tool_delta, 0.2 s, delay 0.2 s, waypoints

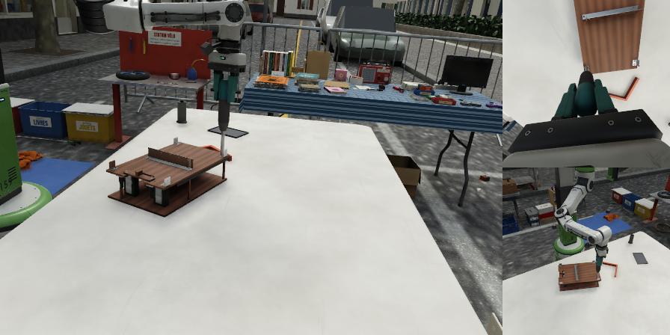R -59 245 1168, -3 100 -4, -90 0 43, 32. Base. Camera 1266, 2 36 93, 100 -7 0

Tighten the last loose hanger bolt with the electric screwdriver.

R501499499504499419468 B500500500
